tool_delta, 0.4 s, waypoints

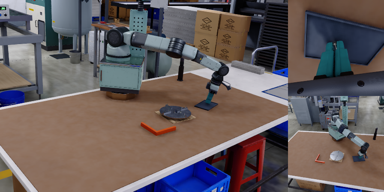R 457 714 1916, -22 97 4, -18 0 -98, 6. Camera 739, 2 35 94, 100 -7 0

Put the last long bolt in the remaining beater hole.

R499498496507500527494
